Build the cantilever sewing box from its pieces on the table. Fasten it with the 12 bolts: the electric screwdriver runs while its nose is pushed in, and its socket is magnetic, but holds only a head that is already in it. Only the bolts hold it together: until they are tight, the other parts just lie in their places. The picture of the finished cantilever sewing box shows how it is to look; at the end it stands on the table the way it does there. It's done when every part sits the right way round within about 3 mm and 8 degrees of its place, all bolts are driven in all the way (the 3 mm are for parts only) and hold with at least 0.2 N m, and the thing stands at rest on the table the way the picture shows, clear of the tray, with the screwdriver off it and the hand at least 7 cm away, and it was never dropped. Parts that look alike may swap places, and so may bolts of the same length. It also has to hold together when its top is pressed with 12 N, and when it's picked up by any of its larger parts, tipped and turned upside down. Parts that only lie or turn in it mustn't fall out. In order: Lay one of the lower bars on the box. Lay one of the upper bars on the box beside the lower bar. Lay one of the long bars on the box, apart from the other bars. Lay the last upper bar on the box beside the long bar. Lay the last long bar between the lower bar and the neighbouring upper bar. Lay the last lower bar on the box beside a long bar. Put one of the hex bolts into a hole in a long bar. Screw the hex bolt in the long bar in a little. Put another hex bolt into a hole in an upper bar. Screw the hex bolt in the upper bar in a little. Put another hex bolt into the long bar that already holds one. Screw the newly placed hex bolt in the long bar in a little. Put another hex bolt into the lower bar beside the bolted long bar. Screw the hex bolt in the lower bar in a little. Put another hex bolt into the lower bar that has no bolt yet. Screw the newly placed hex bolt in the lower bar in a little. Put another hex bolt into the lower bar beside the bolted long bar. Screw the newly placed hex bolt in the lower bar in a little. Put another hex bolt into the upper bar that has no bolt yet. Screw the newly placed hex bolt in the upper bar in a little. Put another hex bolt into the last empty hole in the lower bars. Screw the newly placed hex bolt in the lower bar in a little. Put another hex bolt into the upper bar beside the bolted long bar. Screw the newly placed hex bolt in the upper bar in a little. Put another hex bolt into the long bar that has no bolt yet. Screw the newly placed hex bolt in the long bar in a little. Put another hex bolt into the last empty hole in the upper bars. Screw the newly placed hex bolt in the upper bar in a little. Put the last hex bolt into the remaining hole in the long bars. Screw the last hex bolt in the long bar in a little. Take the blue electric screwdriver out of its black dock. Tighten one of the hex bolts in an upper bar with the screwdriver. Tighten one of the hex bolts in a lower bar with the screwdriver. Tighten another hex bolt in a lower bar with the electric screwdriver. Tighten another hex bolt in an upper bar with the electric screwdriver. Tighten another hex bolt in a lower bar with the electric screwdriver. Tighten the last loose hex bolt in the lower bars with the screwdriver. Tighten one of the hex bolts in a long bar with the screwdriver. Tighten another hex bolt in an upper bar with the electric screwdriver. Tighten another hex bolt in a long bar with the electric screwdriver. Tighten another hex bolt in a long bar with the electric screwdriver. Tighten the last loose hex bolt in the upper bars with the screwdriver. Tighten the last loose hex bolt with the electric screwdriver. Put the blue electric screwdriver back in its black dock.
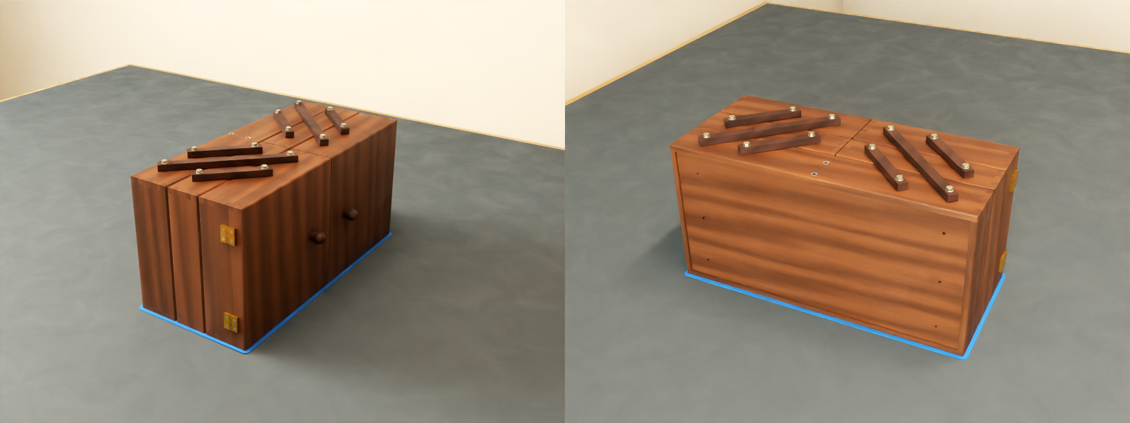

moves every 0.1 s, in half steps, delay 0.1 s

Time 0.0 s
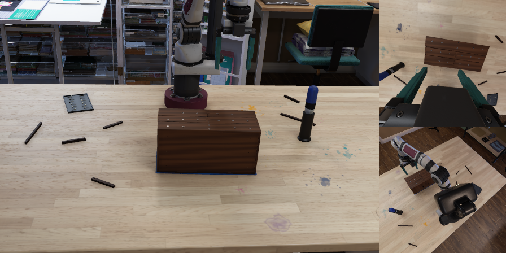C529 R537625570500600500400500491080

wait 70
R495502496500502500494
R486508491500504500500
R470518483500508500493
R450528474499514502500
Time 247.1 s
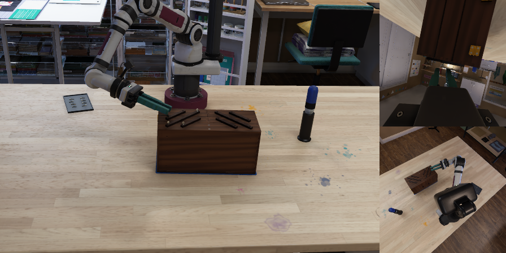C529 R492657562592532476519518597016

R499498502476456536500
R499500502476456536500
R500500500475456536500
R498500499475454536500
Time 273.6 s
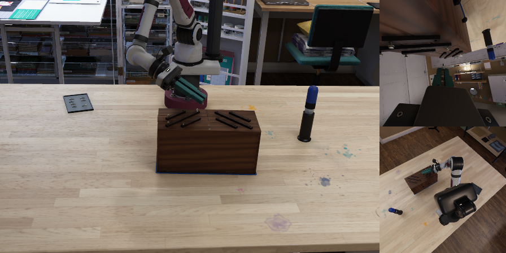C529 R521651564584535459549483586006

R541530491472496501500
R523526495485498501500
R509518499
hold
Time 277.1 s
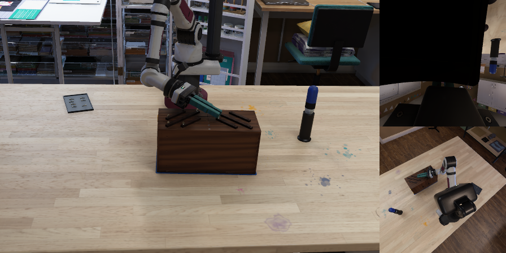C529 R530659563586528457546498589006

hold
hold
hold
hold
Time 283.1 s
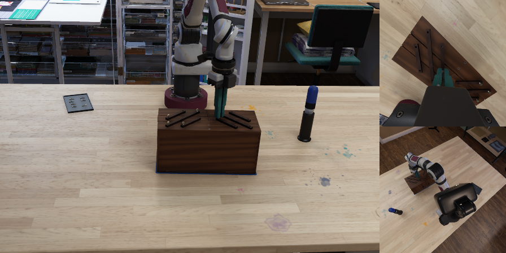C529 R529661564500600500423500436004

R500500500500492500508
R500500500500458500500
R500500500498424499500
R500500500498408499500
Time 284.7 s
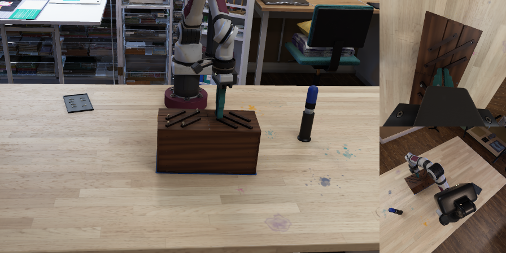C529 R529661564500600500537500407012

R498500499500406500500
R500500500500406500500
R502502501498414499500
R500502500498448499500
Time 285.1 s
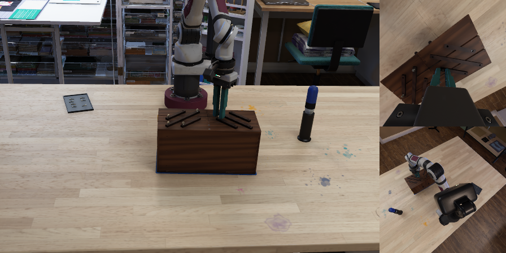C529 R529661563500600500588500452012

R500500500500482500488
hold
hold
hold
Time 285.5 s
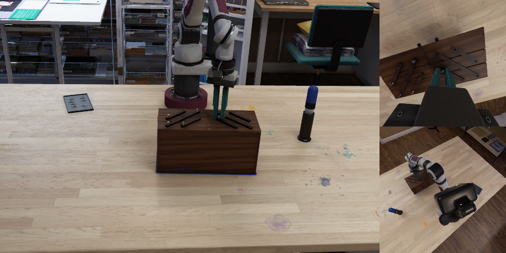C529 R529662563500600500594500466006

hold
hold
hold
R500502500
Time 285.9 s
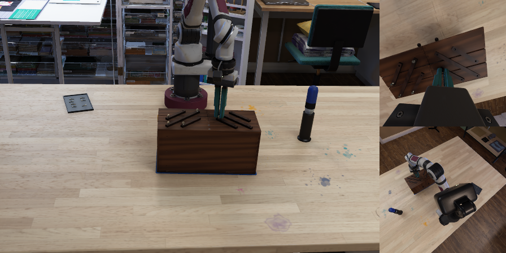C529 R529662563500600500594500466005

R500504500500510500500
R500504500500550500500
R500504500500592500500
R500504500500612500500
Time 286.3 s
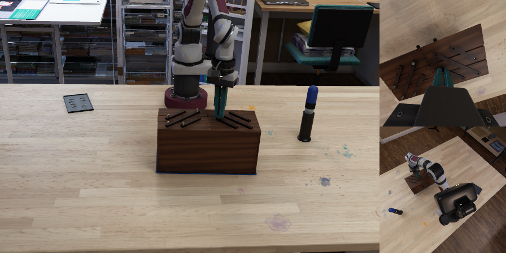C529 R529662563500600500588500452005

R500504500500614500500
R500504500502614501500
R500504500503614499500
R500504500500614500500
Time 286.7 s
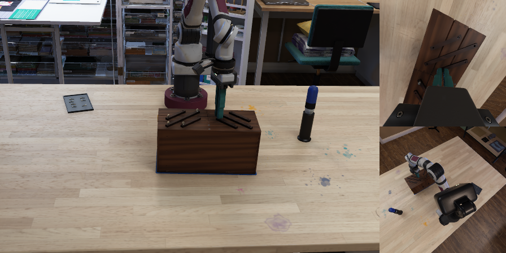C529 R529662563500600500514500401004

R500504500500614500500
R500504500500616500500
R500504500500616500500
R502504501500614500500
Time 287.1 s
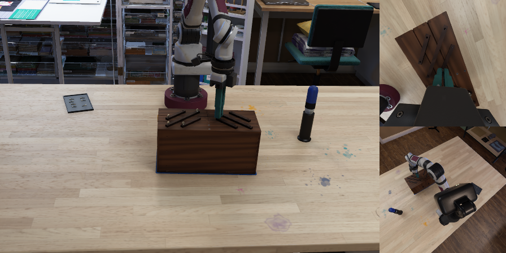C529 R529662564500600500436500423004

R501504498500614500500
R501504498501614498500
R501504498501614498500
R501504498500616500500
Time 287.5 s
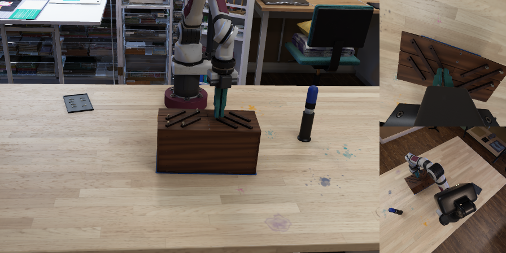C529 R529662564500600500400500495004

R501504498500614500500
R501504498500614500500
R499504497500614500500
R499504497500616500500
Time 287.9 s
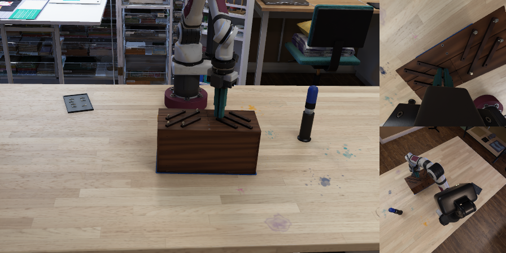C529 R530662564500600501429500571004

R499504497499616502500
R499504497499614502500
R498504499499614502500
R498504499499614502500
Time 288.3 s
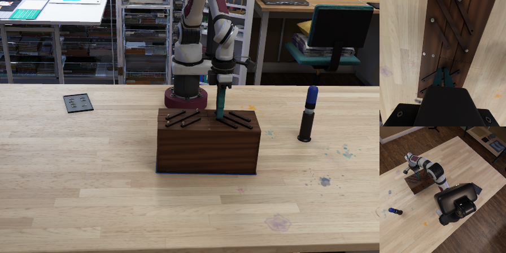C529 R530662563500600500506499600004

R498504499499614502500
R498504499500614500500
R500504500500614500500
R500504500502616501500
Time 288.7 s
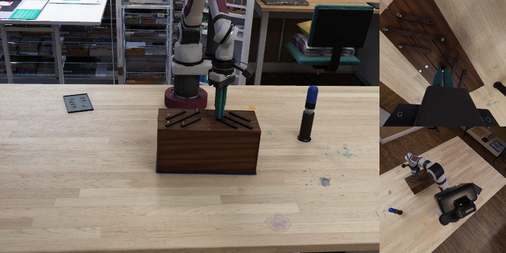C529 R529662563501600500578500563004

R500502500502604501500
R500502500500564500500
hold
hold
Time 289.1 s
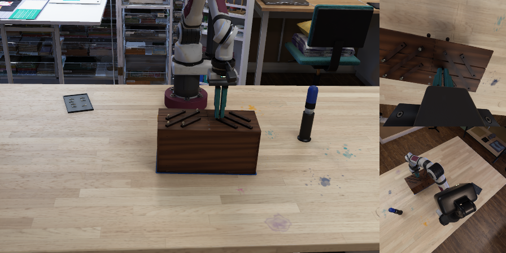C529 R529662563500600500600500509004

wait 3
R499498502
R499494502
hold
hold
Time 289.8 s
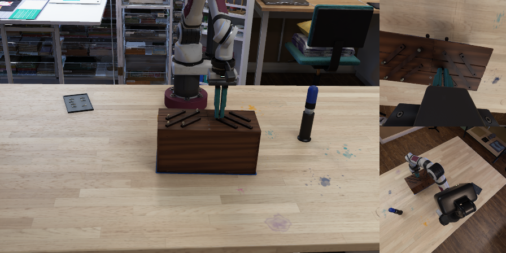C529 R529662563500600500600500509004

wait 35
R500494500500500500514
R500494500500500500509
hold
hold
R500498500
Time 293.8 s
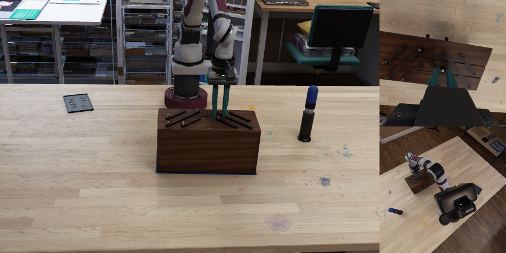C529 R529661563500600499600500508018

R498492499
R490484499500498500494
R475472493500492500500
R458464487500486500500
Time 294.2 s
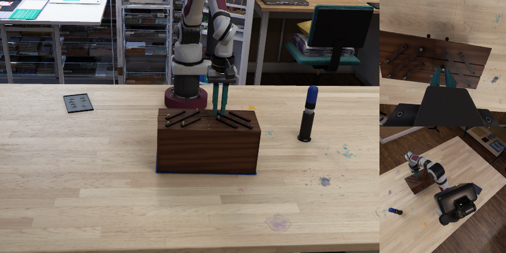C529 R528659563500600499600500509012

R435464485500480500500
R414472484497474501500
R400482488497470501500
R392494493497468501500
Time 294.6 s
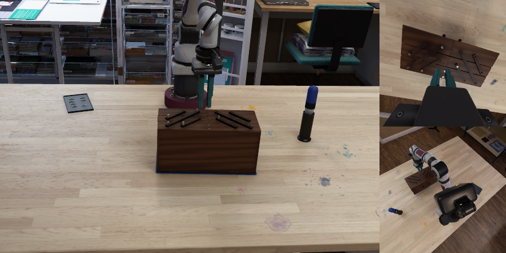C529 R512651559501600498597500526012

R390506499497466501500
R390512505497466501503
R388514509497466503500
R389514513497468503496
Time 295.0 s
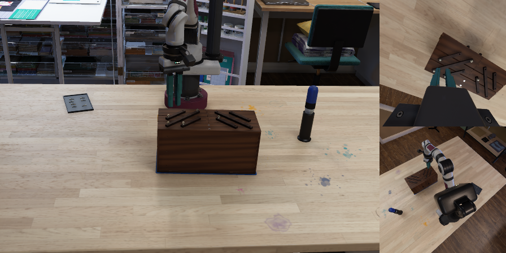C529 R489652559502600497587500549015

R393514521499468504500
R395516526498468506500
R395518533498468506500
R397518538498468506500
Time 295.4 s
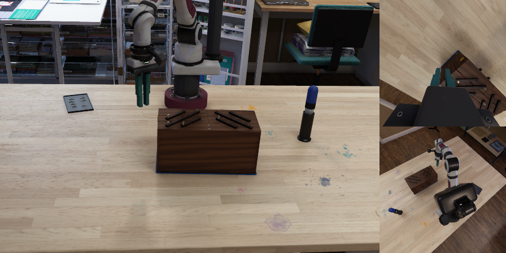C529 R467655564501600495573502568011

R401520545498468506500
R405522551498468506500
R408522556498470506503
R409522559498470506500
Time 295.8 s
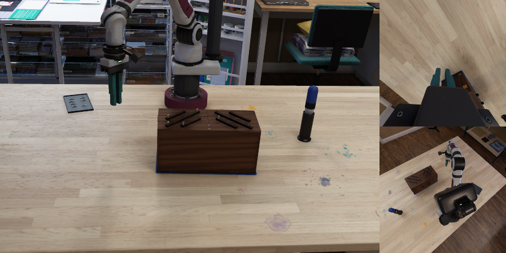C529 R446659574500600494556505583011

R412526562500470506496
R416528563499470508500
R418528568499470508500
R424530575501470509500
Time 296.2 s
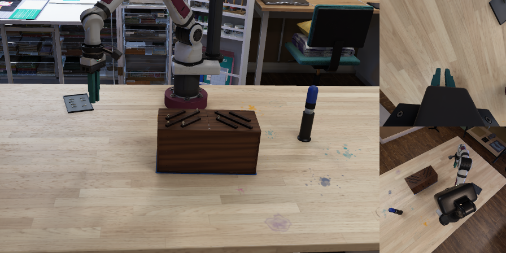C529 R428665587498600492536509593010

R431532579504470508500
R436532583504470508500
R439530587502470507500
R442530590501470509500
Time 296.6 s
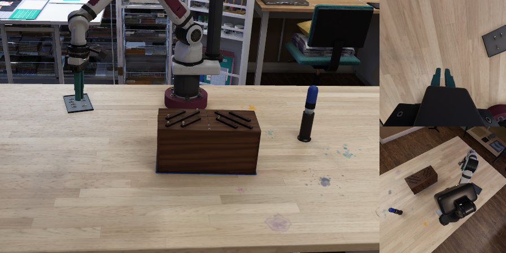C529 R413671604496600491514509599010

R445534593504472508500
R450534599506472508500
R456536599506472508500
R462538599506472508500
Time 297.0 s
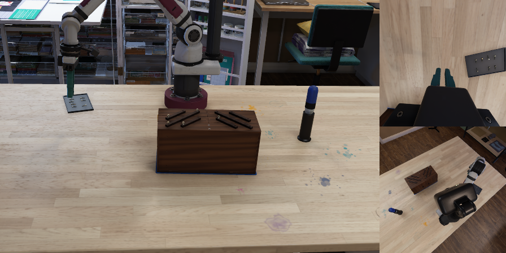C529 R402678624493599491492508599010

R466538600506472508500
R471536600506472508500
R476538598508472507500
R480540591508476507500
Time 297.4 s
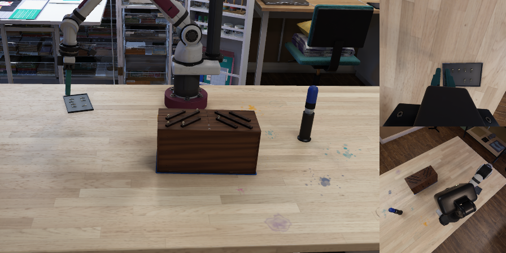C529 R395685645490599492471505596010

R488540574507480505500
R496534554505486504500
R499524532503492503500
R501514515
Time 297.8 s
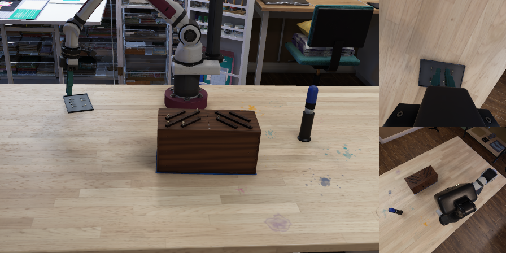C529 R393693659488599493459501591010

hold
hold
hold
hold
